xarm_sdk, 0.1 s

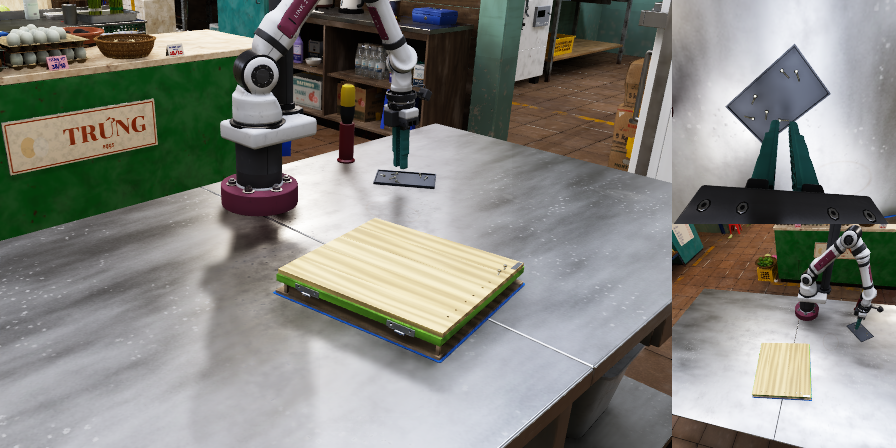R 129 328 55, 2 6 -100, 99 -16 1, 13. Camera 1113 -875 559, -65 65 -40, 70 71 2
arm.set_servo_cartesian([128.6, 328.5, 55.0, 179.4, -3.3, 80.8])
arm.set_gripper_position(136)

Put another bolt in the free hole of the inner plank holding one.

arm.set_servo_cartesian([106.2, 343.2, 32.6, 180.0, -0.6, 82.2])
